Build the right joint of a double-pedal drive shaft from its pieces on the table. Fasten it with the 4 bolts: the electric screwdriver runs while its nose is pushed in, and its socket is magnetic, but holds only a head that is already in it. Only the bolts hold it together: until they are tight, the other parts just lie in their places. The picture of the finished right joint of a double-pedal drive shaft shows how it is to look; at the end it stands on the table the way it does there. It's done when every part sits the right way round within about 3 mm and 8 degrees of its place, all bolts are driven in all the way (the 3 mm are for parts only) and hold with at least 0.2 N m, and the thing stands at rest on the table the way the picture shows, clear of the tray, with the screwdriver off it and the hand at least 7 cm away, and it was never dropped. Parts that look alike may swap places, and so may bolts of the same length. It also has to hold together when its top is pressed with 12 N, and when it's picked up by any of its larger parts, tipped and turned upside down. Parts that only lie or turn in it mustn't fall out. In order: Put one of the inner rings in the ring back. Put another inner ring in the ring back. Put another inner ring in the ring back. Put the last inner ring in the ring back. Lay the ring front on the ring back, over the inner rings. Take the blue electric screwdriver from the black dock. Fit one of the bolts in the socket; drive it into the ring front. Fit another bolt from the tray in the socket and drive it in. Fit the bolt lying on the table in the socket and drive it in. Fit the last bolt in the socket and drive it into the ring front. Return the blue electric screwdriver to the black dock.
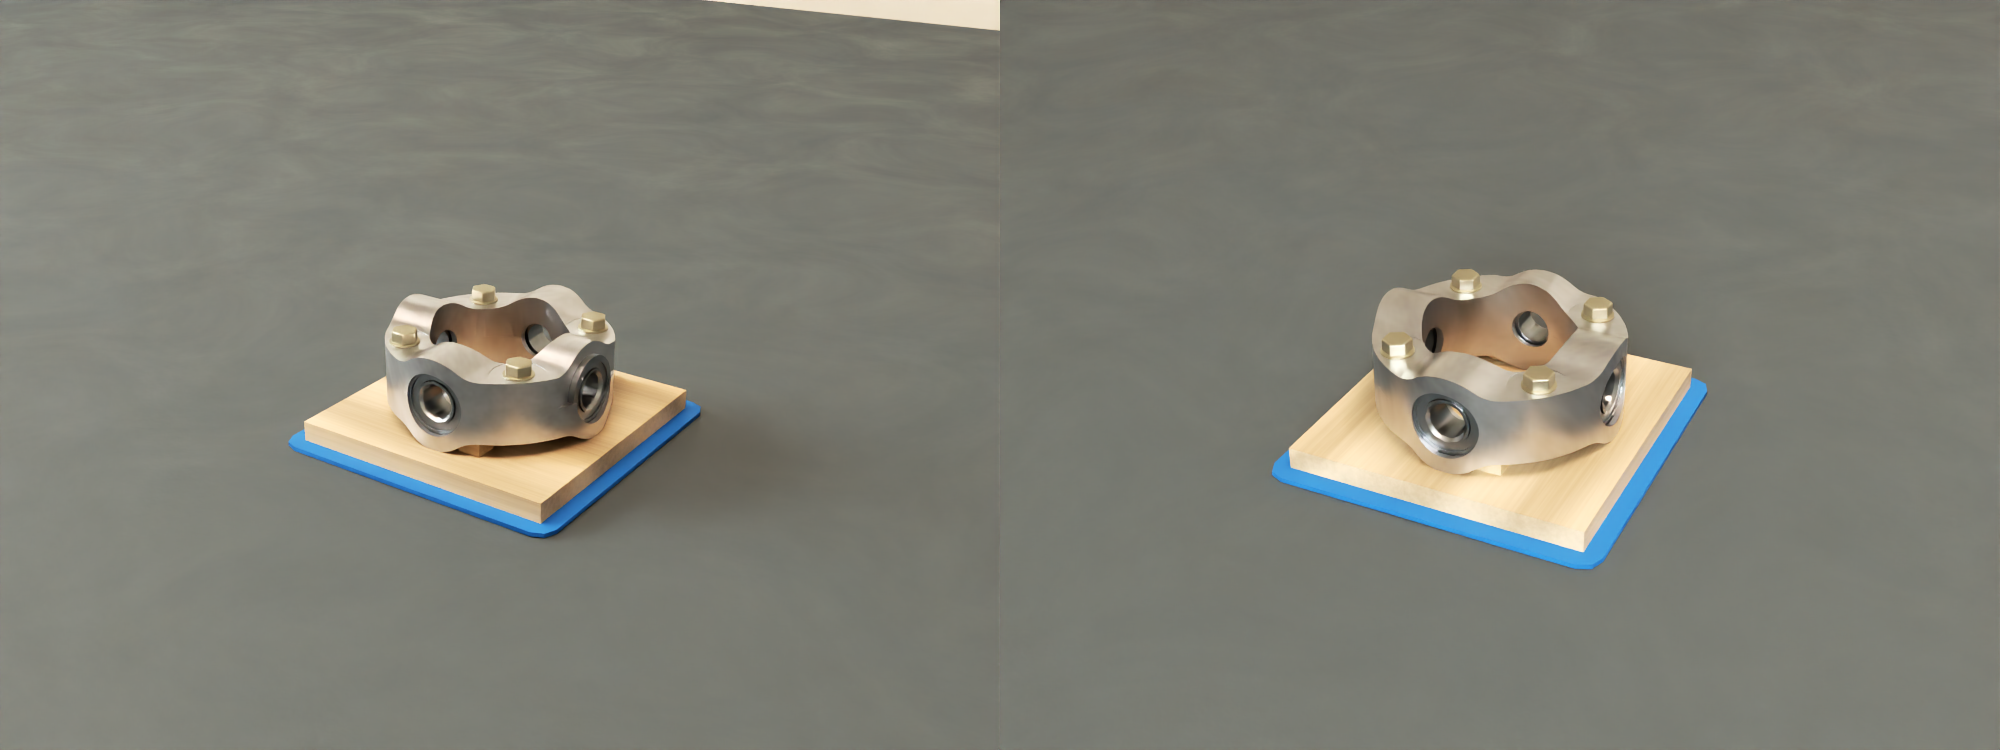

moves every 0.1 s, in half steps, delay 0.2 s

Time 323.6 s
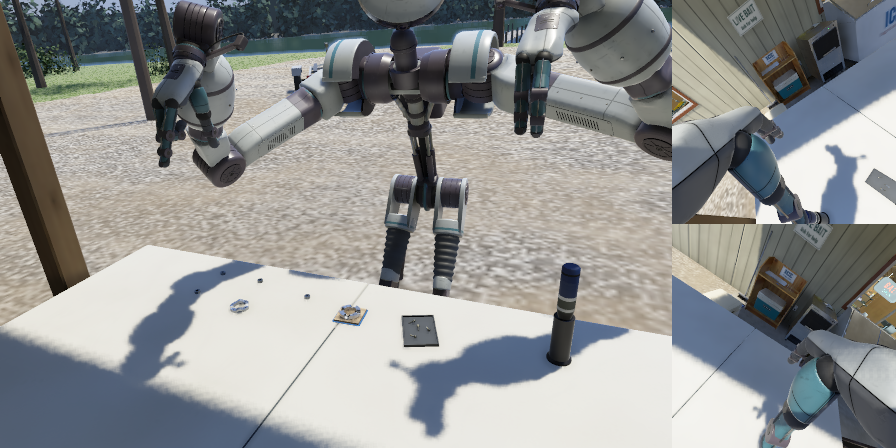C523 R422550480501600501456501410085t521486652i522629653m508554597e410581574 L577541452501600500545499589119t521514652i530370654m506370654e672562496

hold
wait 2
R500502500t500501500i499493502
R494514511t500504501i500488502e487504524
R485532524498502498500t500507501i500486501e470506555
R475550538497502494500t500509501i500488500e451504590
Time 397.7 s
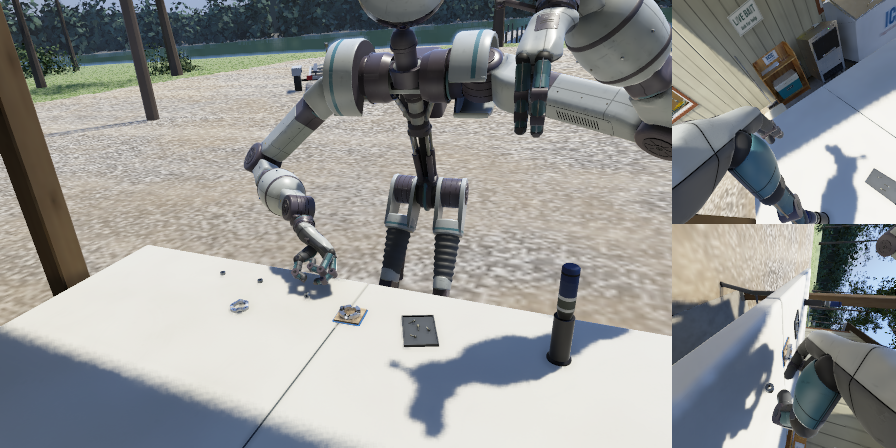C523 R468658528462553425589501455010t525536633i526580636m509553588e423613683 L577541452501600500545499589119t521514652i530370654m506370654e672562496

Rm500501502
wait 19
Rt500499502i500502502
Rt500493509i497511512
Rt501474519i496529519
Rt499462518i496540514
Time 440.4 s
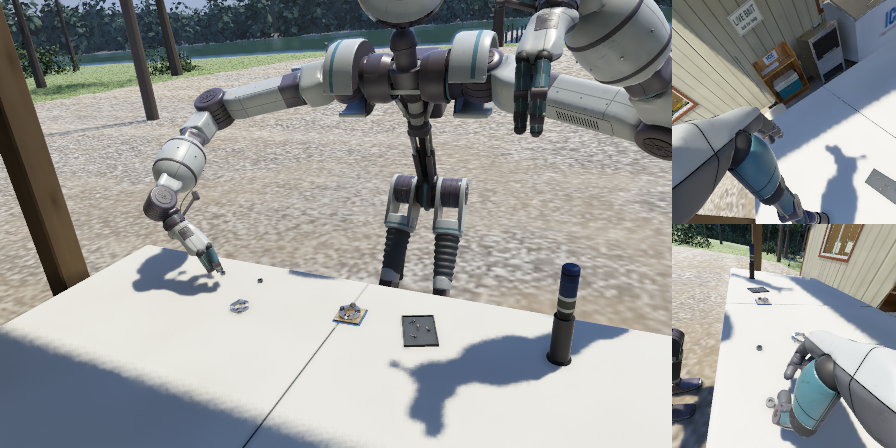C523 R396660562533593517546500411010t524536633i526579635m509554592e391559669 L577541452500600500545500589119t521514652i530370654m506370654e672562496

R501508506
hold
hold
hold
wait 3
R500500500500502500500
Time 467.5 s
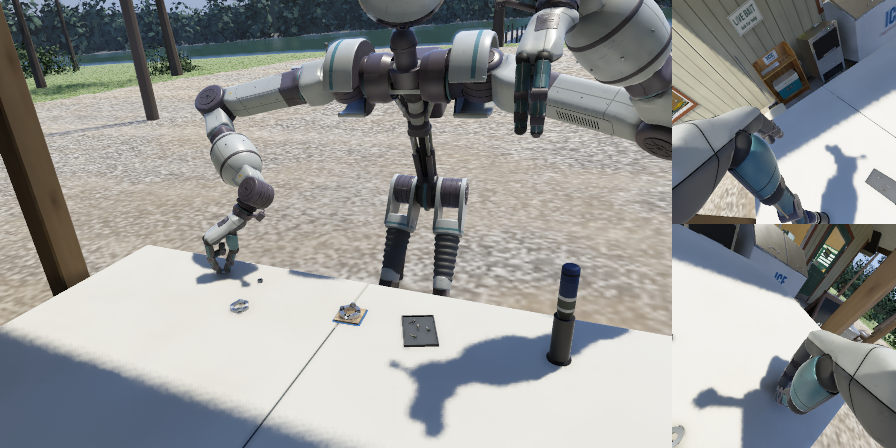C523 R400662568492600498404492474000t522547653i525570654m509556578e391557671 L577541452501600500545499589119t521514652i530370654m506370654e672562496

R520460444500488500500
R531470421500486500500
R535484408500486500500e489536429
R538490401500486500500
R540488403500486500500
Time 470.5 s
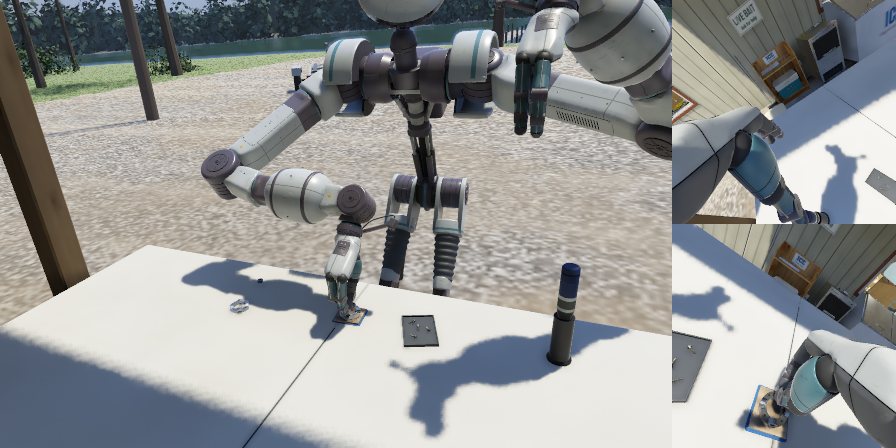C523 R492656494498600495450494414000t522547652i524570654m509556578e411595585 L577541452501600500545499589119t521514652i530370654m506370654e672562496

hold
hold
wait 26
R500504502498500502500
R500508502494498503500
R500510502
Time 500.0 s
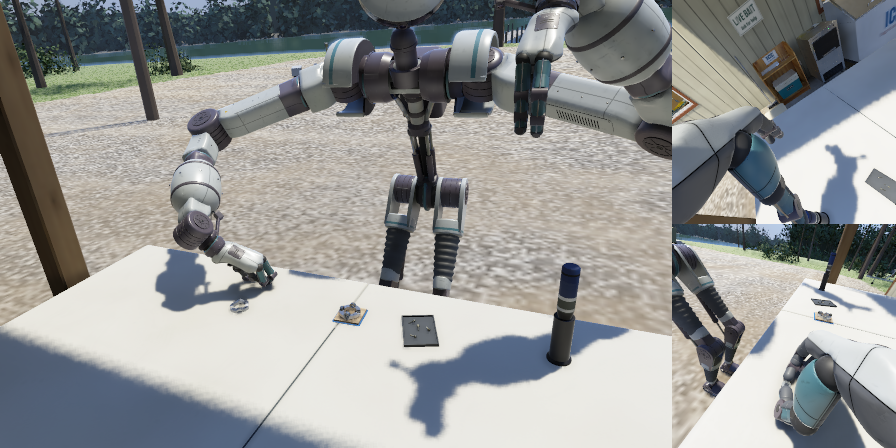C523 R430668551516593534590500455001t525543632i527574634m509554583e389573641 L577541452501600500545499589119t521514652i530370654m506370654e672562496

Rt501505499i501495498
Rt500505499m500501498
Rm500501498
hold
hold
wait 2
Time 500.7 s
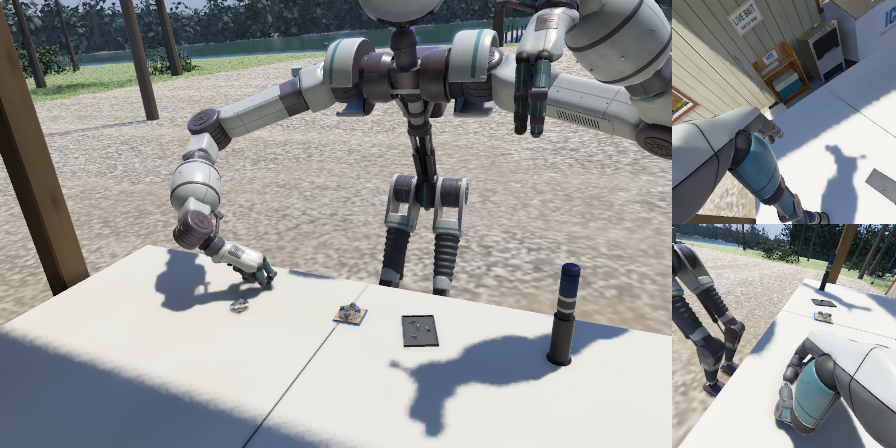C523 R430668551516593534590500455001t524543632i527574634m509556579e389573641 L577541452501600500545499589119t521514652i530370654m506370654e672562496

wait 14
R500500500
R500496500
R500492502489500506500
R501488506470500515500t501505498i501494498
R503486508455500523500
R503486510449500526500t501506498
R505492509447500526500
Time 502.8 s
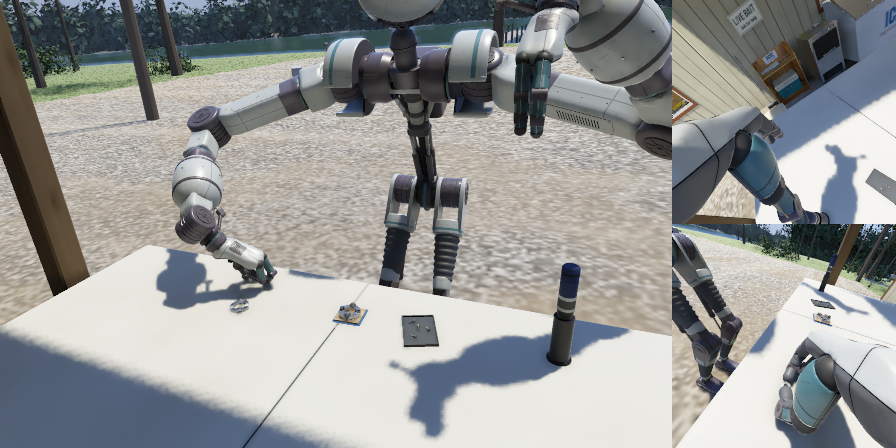C523 R430667551509597520590501455001t524543633i527574635m509556579e389568651 L577541452501600501545499589119t521514652i530370654m506370654e672562496

R505496507447500524500
R503498508447498524500t501506497
R503500508447498524500
R503502510449500524500
R503502508449500524500
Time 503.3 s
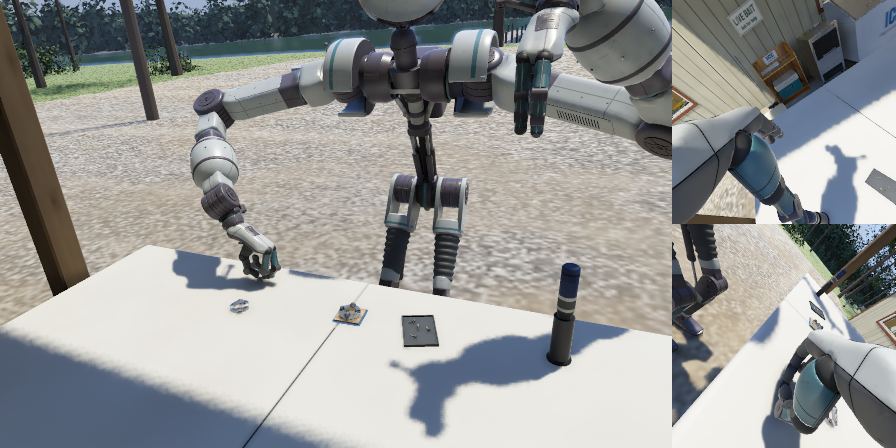C523 R430665551488597479589501455001t524543633i527573635m509556579e391559668 L577541452500600500545499589119t521514652i530370654m506370654e673562496

R503502506457500521500
R503502504474500514500
R504500499489500506500
R500500500494500503500
R500502502494500503500
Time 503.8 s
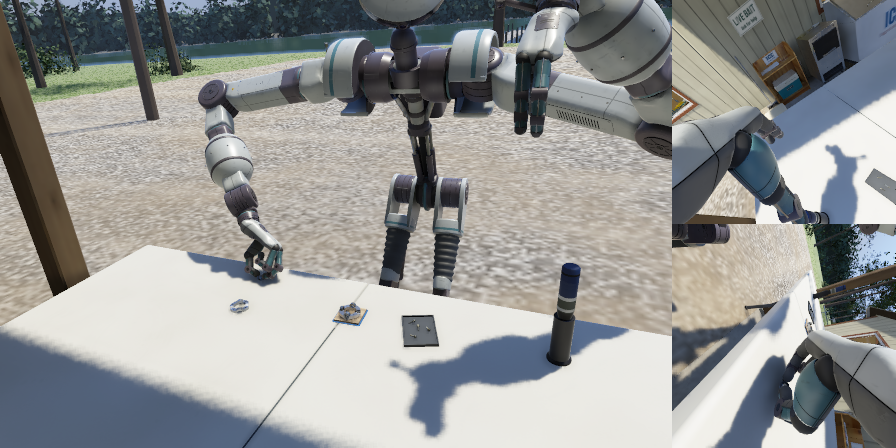C523 R430665551471578445589501455000t525544633i527573635m509556579e393554677 L577541452501600500545499589119t521514652i530370654m506370654e672562496

R502502502494500503500
R504502499494500503500
R502500500494500503500
R500500500494500503500
R500500500494500503500e508514515
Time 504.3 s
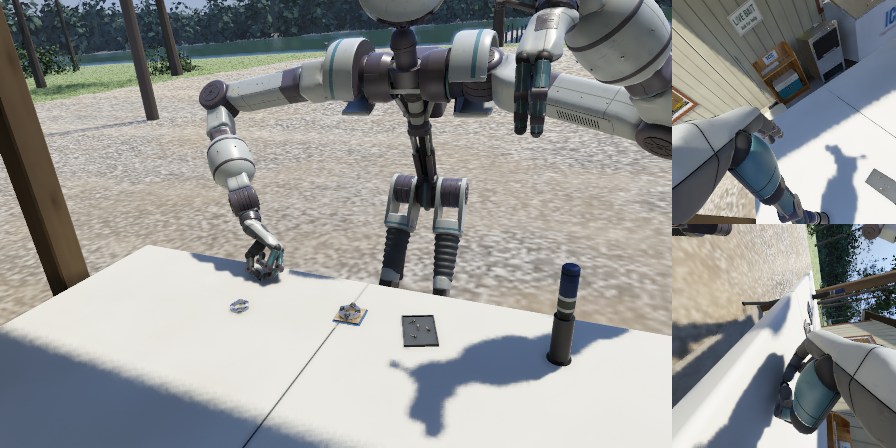C523 R430665550470574440589500455000t525544633i527573635m509556579e393555679 L577541452501600500545499589119t521514652i530370654m506370654e672562496

R500502502494502503500
R502502502494500503500
R502500500494500503500
R500500498494500503500
R496500501494502503500t501506497
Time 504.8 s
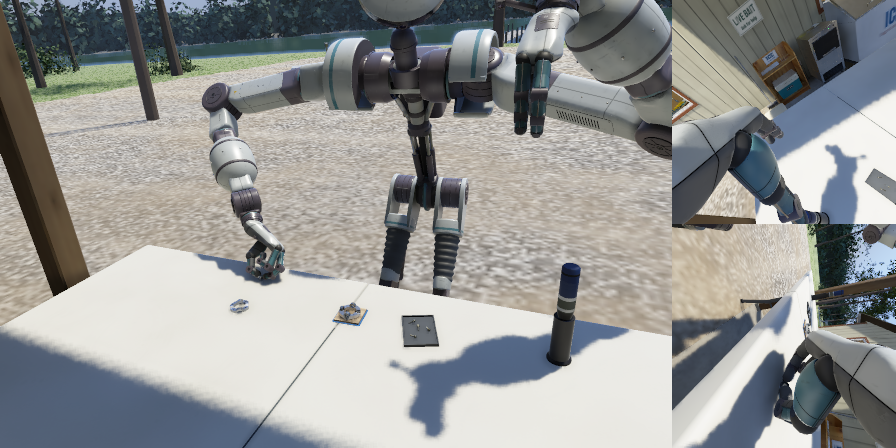C523 R430665550469571437590500456000t525544633i527573635m509556579e395557681 L577541452501600500545499589119t521514652i530370654m506370654e672562496

R496502503495502505500
R498502502495502505500
R500500500494500503500
R500500500494500503500
R498500498494500503500
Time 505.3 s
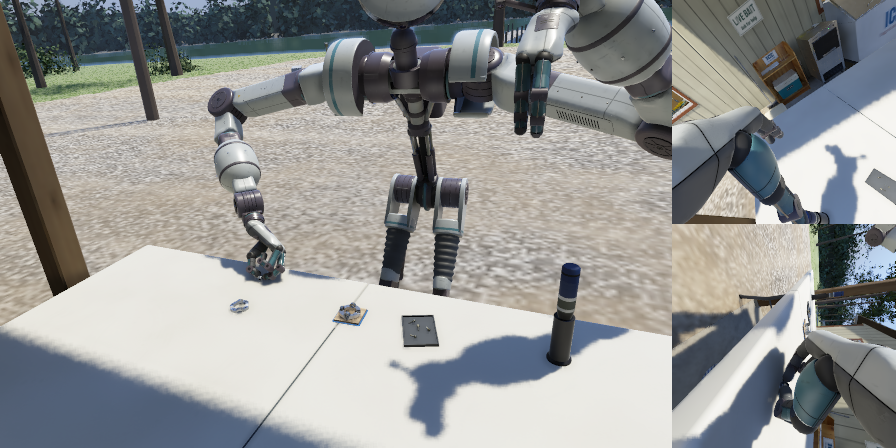C523 R430665550466567434589501455000t525544633i527573635m509556579e398563687 L577541452501600500545499589119t521514652i530370654m506370654e672562496

R500504502492500503500
R498504500485500506500
R500510502479500511500e546564548
R498508502483502511500
R498506502491502505500
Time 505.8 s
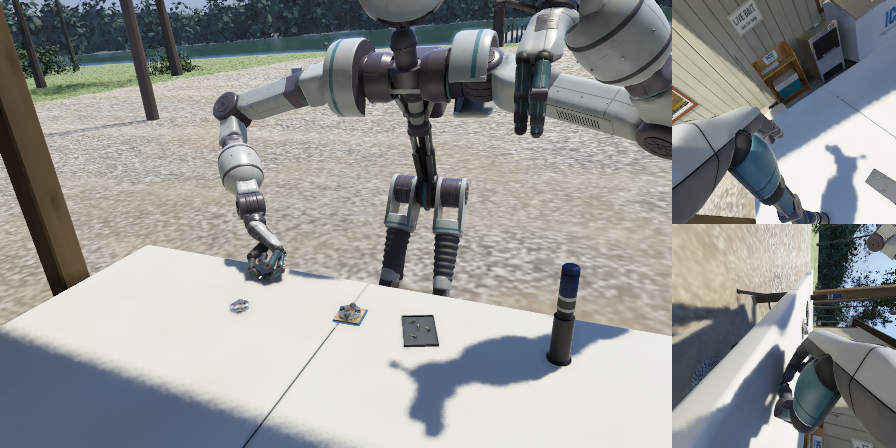C523 R430665550464560429589500455000t525544633i527573635m509556579e402567691 L577541452501600500545499589119t521514652i530370654m506370654e672562496

R500506500t500503499i500497499
Rt500500501i500499500
R502504502t500499500i500501500
hold
R505492505t501498500i500502500
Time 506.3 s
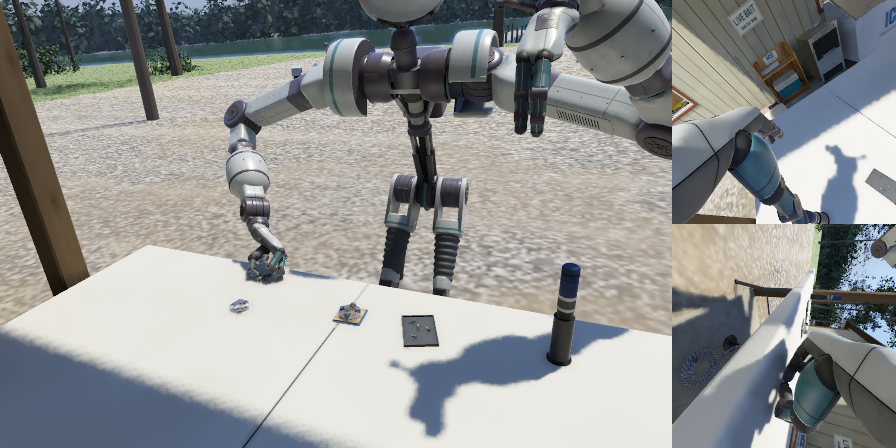C523 R430666550461553425589500455001t524543633i527574635m509556579e408575697 L577541452501600500545499589119t521514652i530370654m506370654e672562496

R508476511i500502500
R508464513t500494500i499505500m500499505
R506462515t499494500i499505500m500498509
R506470511m500499511
R503486504i500502500
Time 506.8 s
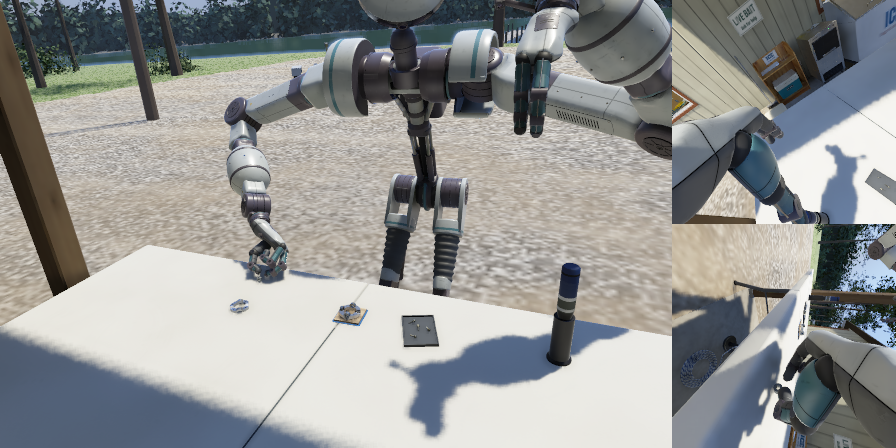C523 R431660553461553425589500455006t525539633i526578635m509555581e408570701 L577541452501600500545499589119t521514652i530370654m506370654e672562496

Rm500501505
hold
Rm500500502
hold
hold
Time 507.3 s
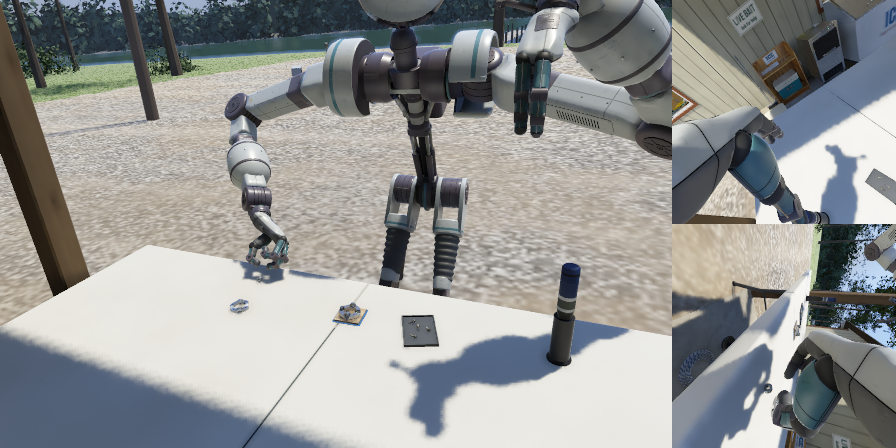C523 R432657554461553425589500454011t524536633i526581635m509554592e409569701 L577541452501600500545499589119t521514652i530370654m506370654e672562496

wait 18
Ri499501501
Rt501496506i498506508
Rt500482517i496522518
Rt501468520i496538517
Rt501459512i498539508
Rt499469503i500522500
Rt497482498i501510498
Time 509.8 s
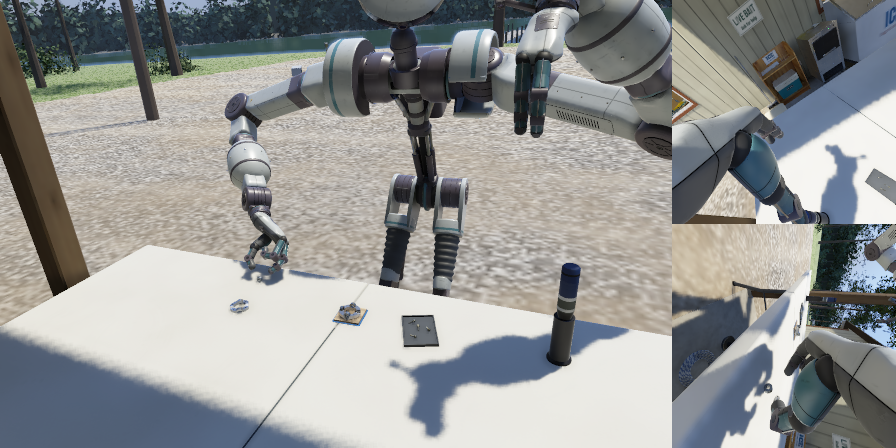C523 R432658554461553425589500454052t525511652i521613655m509554592e409569701 L577541452501600500545499589119t521514652i530370654m506370654e672562496

hold
hold
hold
hold
hold
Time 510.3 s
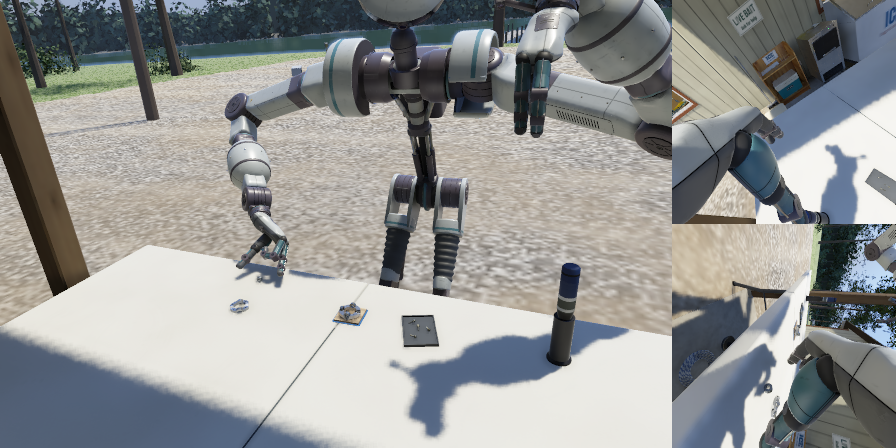C523 R432657554461553425589500454085t522486652i522629653m509554592e409569701 L577541452501600500545499589119t521514652i530370654m506370654e672562496

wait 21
R499498496503506493500t499508501i499497501
R496496488511520480500t499512502i499494502
R493494481518532469500t499513501i499491502e517542506
R491494479519536465500t500512500i500490501
R490494477519536465500t500510500i500489500
R492494477521536464500t500510500i500490500
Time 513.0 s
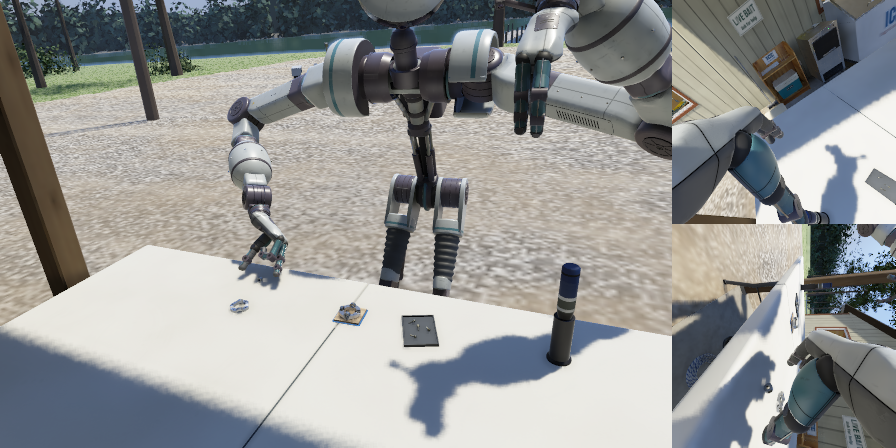C523 R431657552459566437580491440068t521499654i521621655m509554592e412577702 L577541452501600500545499589119t521514652i530370654m506370654e672562496

R493494479521536464500t500510500i500490500e531574489
R491494479519536465500t500511500i500490500
R489496479519536467500t500510500i500490500
R487496480519536467500t500509500i500490500
R487494480519536467500t500508500i500490500
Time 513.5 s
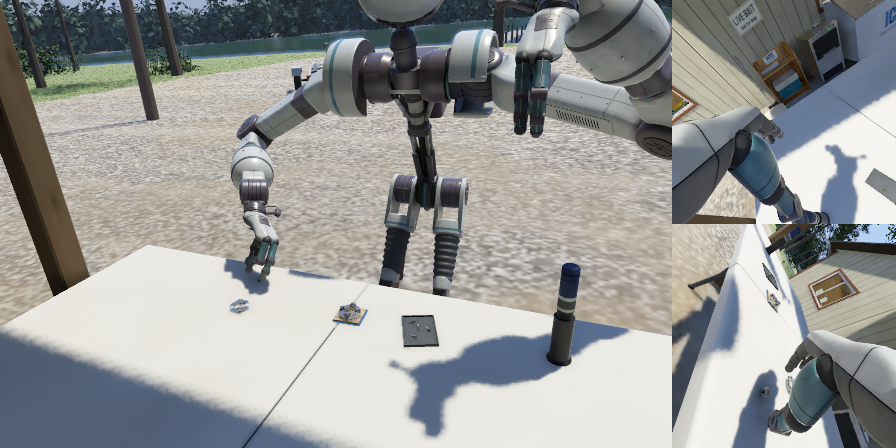C523 R429657547468588464550483415044t521515653i521604655m509554592e419596698 L577541452501600500545499589119t521514652i530370654m506370654e672562496

R487496480519536465500t500508500i501490500
R487496478517536467500t500509500i501489500
R484496472516540471500t500509500i501494500
R482494474511544478500t500503500i501494500
R490490485504548487500t500503500i500496500
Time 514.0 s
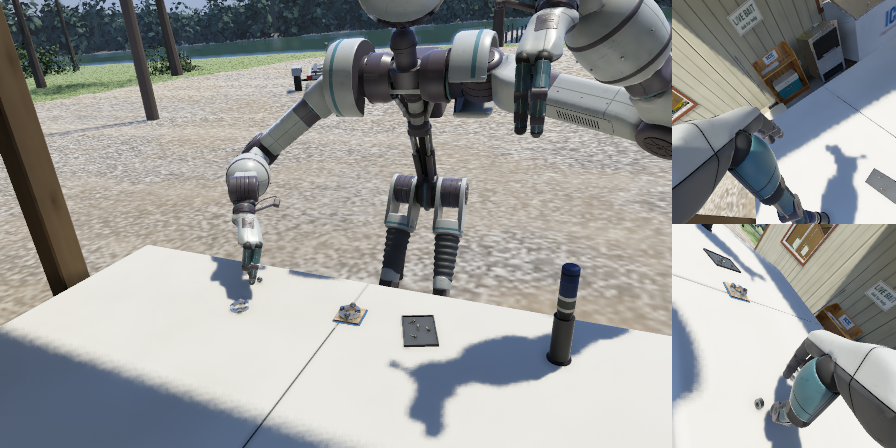C523 R426656542490599488513489402023t521528653i522589655m509554592e422610686 L577541452501600500545499589119t521514652i530370654m506370654e672562496

R501492508499550494500t500502499i500495499
R515494532498550498500t501507498i501492498m500500497
R521498545498550500500t500501500i500499500m500500501
R521500545500552502500
R518504538500544502500
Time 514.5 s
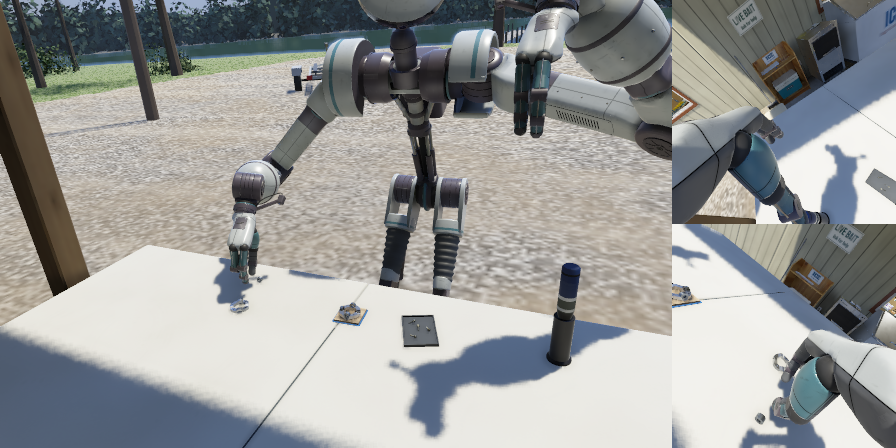C523 R426655544498600493468492406012t522535652i523580654m509554591e439627686 L577541452501600500545499589119t521514652i530370654m506370654e672562496

R512510528500526502500
R509512517500510502500
R503508508
R500504502502500502500
hold
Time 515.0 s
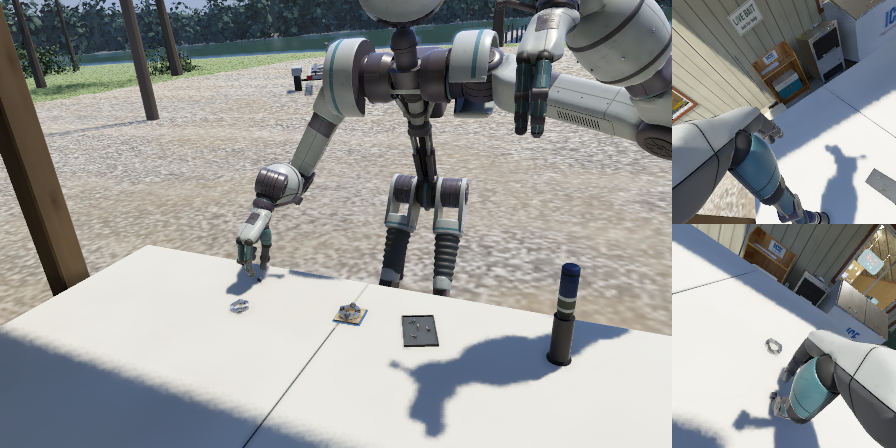C523 R430656551496600493444492418015t521533653i523583655m509554593e453634689 L577541452501600500545499589119t521514652i530370654m506370654e672562496

R500500500
hold
hold
hold
hold
hold
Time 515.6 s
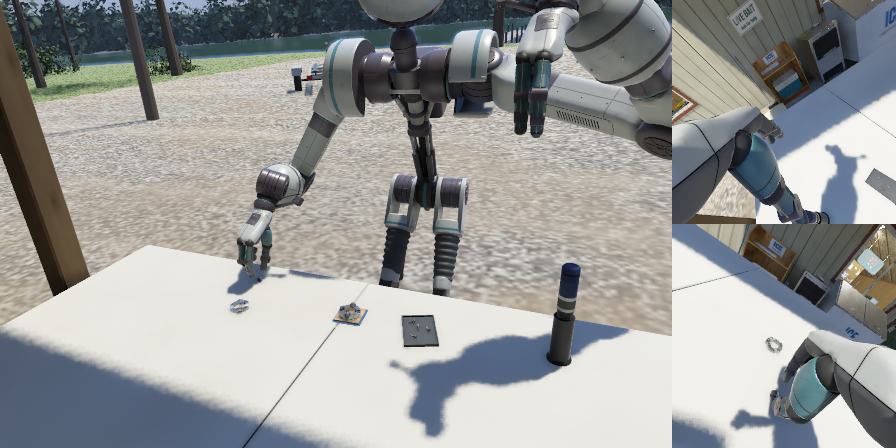C523 R430657552495600494444492417015t521533653i523583655m509554593e453634689 L577541452501600500545499589119t521514652i530370654m506370654e672562496

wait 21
R500502500
R502512500500502500500
R502520500
R500520500500502500500
R498518500
R500516500
R500510500t500503500i500497500
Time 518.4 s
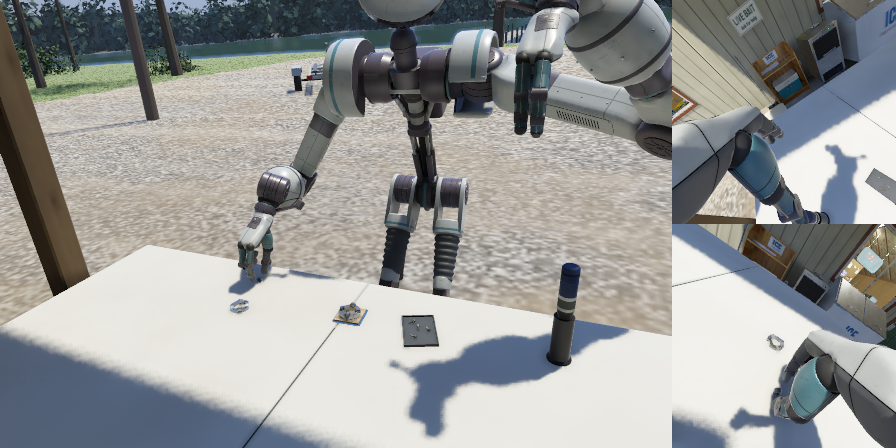C523 R430660552495600494443492418015t521533653i523583655m509554593e455635689 L577541452501600500545499589119t521514652i530370654m506370654e672562496

R502504500t500505500i501495500
R500504498i501494500
R500504498t500505500i501494500
Rt500505500i500495500
Rt500506500i500495500
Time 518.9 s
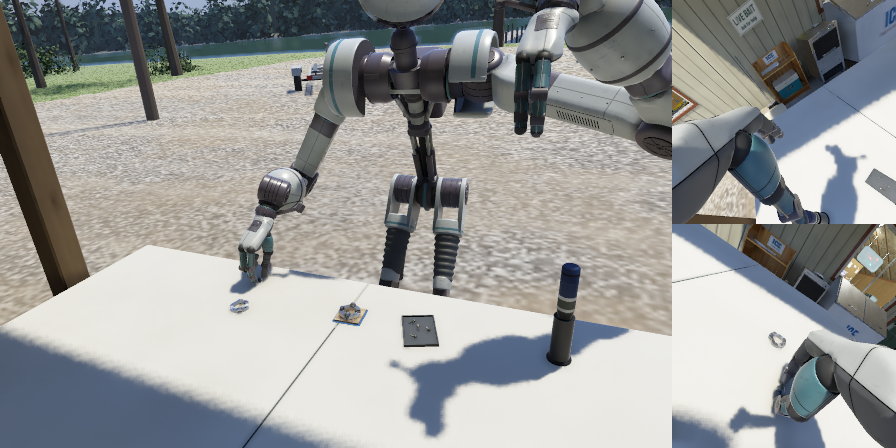C523 R430662551496600494443492418010t521536654i524578655m509554593e456635689 L577541452501600500545499589119t521514652i530370654m506370654e672562496

Rt501506500i501495500
Rt501507500i501495500
Rt501507499i501494500
Rt500507499i500495500
Rt500507499
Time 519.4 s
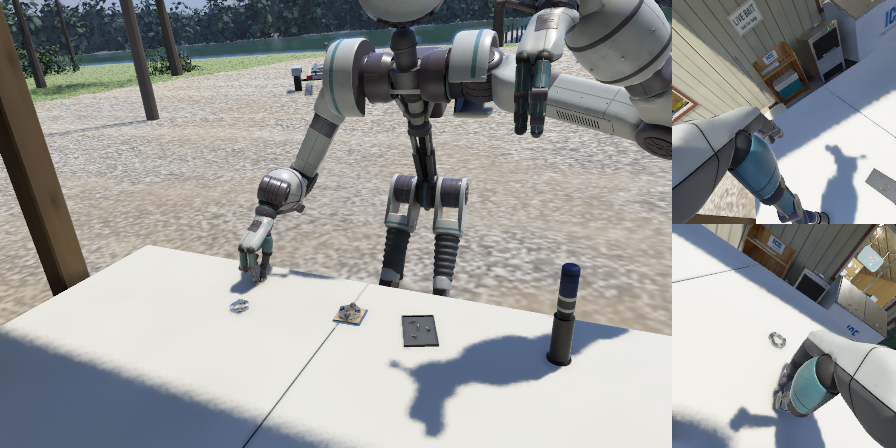C523 R430662551496600494443492418001t521541654i525571655m509554593e455635689 L577541452501600500545499589119t521514652i530370654m506370654e672562496

Rt500504499i500496499m500500499
Rt501507498i502492497m500500497
Rt501509497i502490496m500499496
Rm500499496
Rt501511497i501491497m500500496
